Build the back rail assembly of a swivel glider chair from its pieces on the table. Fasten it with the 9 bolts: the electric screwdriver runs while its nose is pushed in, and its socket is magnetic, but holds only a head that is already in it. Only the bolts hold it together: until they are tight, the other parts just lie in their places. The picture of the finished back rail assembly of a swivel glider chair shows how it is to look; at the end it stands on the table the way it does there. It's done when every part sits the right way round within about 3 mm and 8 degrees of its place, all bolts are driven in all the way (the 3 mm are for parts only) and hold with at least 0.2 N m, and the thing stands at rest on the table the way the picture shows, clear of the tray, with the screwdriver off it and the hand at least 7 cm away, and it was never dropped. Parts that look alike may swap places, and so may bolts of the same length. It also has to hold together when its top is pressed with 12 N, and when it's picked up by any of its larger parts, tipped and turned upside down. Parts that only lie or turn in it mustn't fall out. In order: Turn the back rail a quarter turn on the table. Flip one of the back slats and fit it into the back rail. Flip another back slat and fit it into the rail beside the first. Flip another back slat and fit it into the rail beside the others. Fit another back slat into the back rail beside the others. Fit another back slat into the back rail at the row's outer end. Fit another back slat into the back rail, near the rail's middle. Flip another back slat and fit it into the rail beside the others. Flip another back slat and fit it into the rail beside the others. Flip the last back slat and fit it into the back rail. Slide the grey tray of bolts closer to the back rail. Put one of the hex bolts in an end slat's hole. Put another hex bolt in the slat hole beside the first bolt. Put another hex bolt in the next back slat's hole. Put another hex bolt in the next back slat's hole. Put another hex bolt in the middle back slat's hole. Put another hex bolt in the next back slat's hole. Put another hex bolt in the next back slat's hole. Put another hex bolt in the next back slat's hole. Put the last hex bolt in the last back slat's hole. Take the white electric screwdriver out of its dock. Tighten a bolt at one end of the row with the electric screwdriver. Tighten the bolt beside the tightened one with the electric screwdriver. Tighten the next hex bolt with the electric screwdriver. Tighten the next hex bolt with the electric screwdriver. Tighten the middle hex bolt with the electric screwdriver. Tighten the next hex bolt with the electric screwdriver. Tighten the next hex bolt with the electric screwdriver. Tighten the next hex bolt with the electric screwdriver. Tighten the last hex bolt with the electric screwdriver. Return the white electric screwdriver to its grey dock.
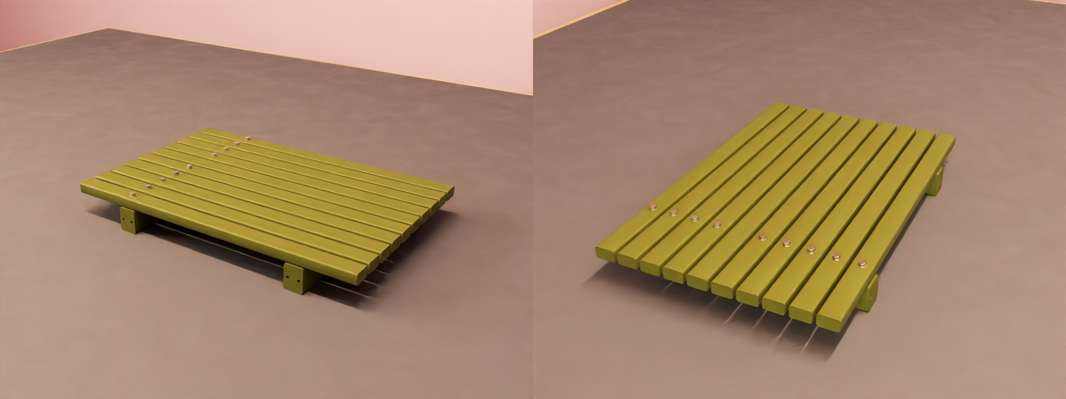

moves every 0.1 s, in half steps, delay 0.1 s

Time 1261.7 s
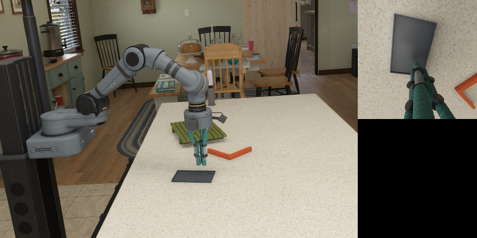C516 R511650612500600500437500578009e461552633

hold
hold
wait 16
R500500500500500500505
R504502500500496500500
R509504501500488500500
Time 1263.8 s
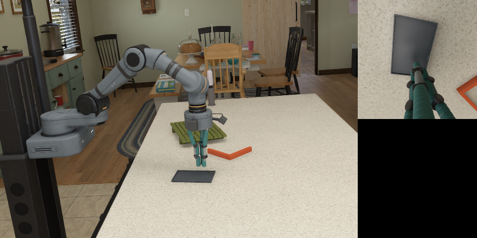C516 R511650612500600500437500577011e462552633

R518508501500478500496
R526512500500468500500
R530516500500464500500
R530516498500464500500
R524516501502472499500
